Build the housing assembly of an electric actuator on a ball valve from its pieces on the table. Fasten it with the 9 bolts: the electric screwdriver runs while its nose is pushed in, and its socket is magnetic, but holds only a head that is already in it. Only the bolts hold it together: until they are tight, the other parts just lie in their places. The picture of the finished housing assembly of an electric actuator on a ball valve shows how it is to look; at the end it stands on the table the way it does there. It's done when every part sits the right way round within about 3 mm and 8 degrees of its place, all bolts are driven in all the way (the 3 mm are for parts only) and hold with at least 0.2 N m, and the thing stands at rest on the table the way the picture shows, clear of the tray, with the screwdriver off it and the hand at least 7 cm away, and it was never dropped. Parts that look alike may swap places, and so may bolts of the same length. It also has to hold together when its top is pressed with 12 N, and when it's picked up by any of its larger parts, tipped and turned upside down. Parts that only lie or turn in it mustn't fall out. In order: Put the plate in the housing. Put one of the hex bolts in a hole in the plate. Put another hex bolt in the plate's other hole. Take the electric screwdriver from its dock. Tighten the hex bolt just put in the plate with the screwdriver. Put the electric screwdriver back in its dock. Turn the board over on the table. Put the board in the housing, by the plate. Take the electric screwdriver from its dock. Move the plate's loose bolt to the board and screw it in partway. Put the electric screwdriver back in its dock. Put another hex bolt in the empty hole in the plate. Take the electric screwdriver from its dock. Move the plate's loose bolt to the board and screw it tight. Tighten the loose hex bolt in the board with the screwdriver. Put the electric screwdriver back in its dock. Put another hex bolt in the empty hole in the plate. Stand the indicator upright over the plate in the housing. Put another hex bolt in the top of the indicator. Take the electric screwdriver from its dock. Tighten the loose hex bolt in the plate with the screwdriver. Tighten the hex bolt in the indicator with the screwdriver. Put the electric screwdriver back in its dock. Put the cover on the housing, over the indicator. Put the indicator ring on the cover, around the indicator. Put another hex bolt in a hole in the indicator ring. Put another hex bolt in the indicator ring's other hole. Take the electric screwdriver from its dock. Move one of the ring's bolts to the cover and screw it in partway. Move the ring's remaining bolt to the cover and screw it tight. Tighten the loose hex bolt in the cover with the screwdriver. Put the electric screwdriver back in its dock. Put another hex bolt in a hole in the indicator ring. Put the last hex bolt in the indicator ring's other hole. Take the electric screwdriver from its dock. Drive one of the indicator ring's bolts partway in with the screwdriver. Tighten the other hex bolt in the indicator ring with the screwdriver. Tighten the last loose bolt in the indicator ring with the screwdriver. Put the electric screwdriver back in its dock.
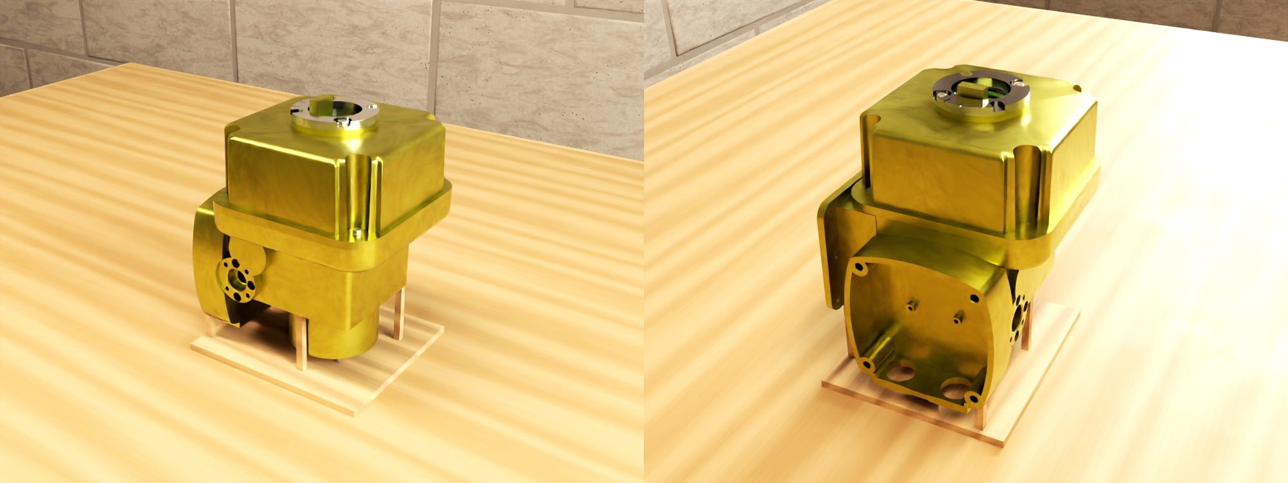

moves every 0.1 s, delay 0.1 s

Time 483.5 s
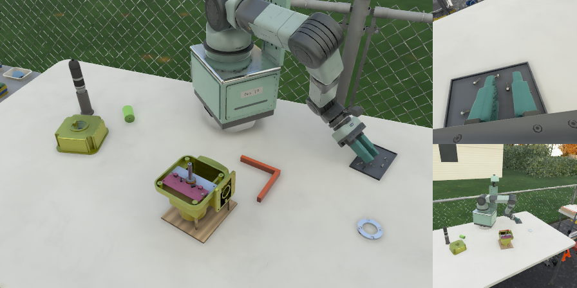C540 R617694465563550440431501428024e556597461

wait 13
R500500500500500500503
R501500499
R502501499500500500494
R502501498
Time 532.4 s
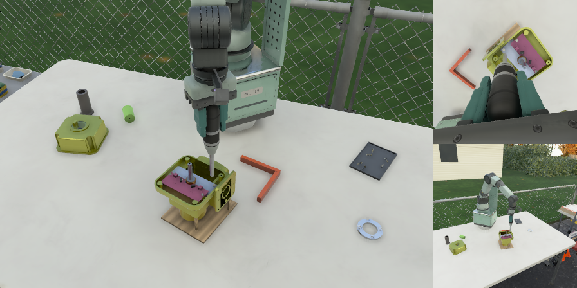C540 R495627415500600500409500459036e492532488

R502508497
R502511495
R501510495
R501506497
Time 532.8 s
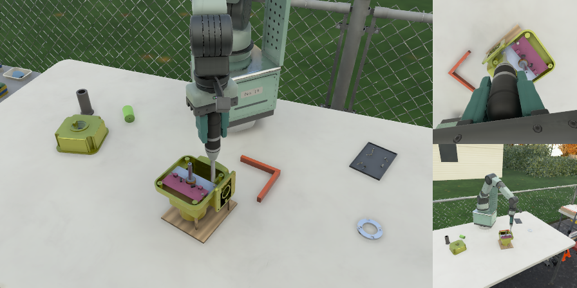C540 R496631414500600500409500458036e492533486

R501503499
hold
R500500500
hold
hold
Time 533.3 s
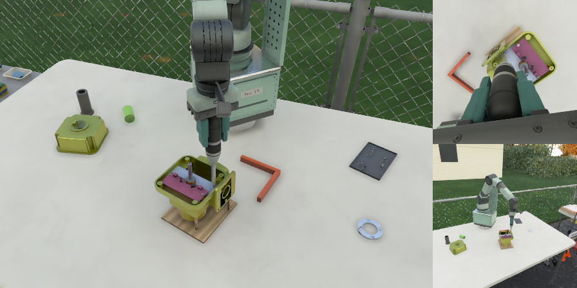C540 R496633413500600500409500459036e492534484

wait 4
R500500500
hold
hold
R500500500
hold
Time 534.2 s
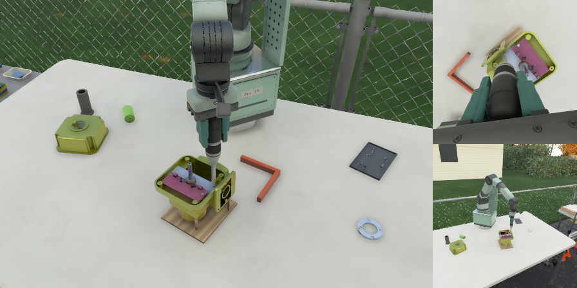C540 R496633413500600500409500459036e492534484

R500501500
hold
R500500501500495500500
R500500502499489500500
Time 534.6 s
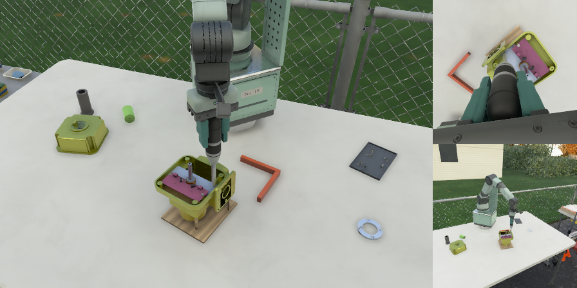C540 R496633413500600500409500459036e492535484

R499500502499485500500
R499499500500484501500
R499500500500484501500
R500500499500484500500
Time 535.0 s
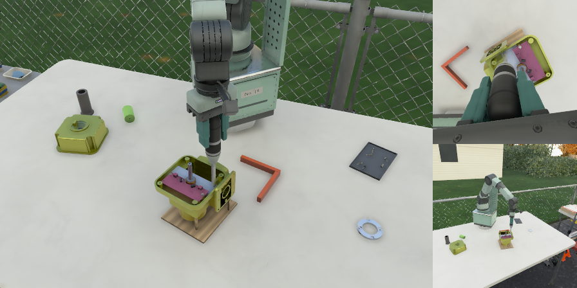C540 R496633414500600500418500442036e491534485

R500500499500484500500
R501499499500485500500
R501500499500485500500
R502500500500484500500
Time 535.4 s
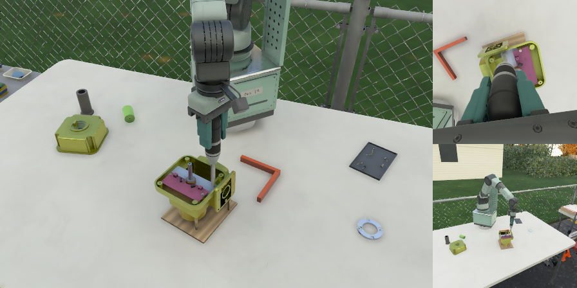C540 R496633413500600500434500425036e490535485

R501500500500484500500
R501500501500484500500
R500500501500485500500
R500499501499485500500
